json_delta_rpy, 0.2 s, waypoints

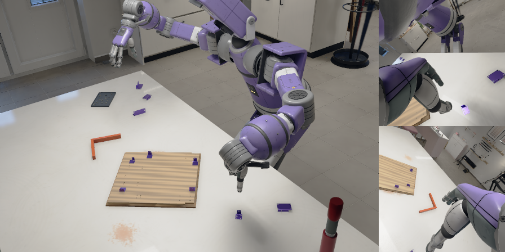R 472 -328 316, 0 0 -100, 91 42 0, 96, tips 15 -12 123, 21 106 124, 4 106 125, -13 107 122. L 452 428 150, -3 -3 -100, 61 79 -5, 27, tips 15 -16 125, 15 -72 126, 6 -43 74, -10 -41 66. Base. Camera 1055 1163 983, -42 -72 -55, -84 54 -6

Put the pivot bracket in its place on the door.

{"right": {"position": {"x": -0.1, "y": 0.0, "z": -0.3}}, "left": {"position": {"x": 0.7, "y": 0.7, "z": -24.0}, "rotation": {"roll": 0.0, "pitch": -0.1, "yaw": 0.0}, "grip": 0.16, "thumb": {"thumb_x": 0.0, "thumb_y": -9.0, "thumb_z": 0.0}, "index": {"index_x": 0.0, "index_y": 6.0, "index_z": 0.0}, "middle": {"middle_x": 0.0, "middle_y": 0.0, "middle_z": 0.3}, "ring": {"ring_x": 0.0, "ring_y": 0.0, "ring_z": 0.3}}, "base": {"forward": -0.1, "left": -0.1, "turn_left": 0.0}}
